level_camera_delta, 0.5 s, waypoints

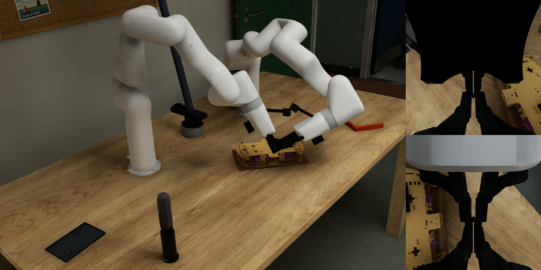R 206 692 1320, 44 87 -23, -2 -24 -97, 2. L 246 683 1322, -89 44 -9, 2 25 97, 6. Camera 815, -3 44 90, 100 6 0

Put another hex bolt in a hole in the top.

R491484503500500500508 L500500500500500500494
